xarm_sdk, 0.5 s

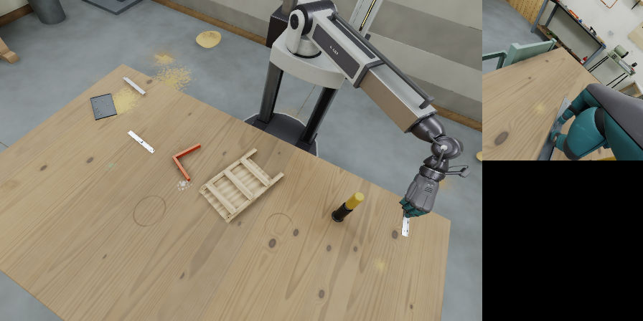R 546 602 187, 3 2 -100, 99 12 3, 0, tips 15 35 122, 16 63 122, 7 32 70, -8 29 64, -17 31 56. Base. Camera 1120 234 943, -50 -21 -84, -50 86 7
arm.set_servo_cartesian([546.3, 601.8, 186.8, 178.3, -0.8, 96.8])
arm.set_gripper_position(0)
arm.move_thumb(15.5, 34.9, 121.7)
arm.move_index(15.7, 62.8, 122.3)
arm.move_middle(6.8, 32.1, 69.6)
arm.move_ring(-8.0, 28.7, 64.3)
arm.move_little(-16.9, 31.2, 56.5)
base.move(0.0, 0.0, 0.0)

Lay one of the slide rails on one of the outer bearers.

arm.set_servo_cartesian([582.4, 502.9, 241.9, 178.4, -0.6, 77.4])
arm.move_thumb(17.3, 46.2, 118.1)
arm.move_index(16.9, 49.9, 119.1)
arm.move_middle(6.7, 32.1, 69.5)
arm.move_ring(-8.2, 28.7, 62.8)
arm.move_little(-16.4, 31.2, 57.2)
base.move(0.0, 0.1, 0.0)
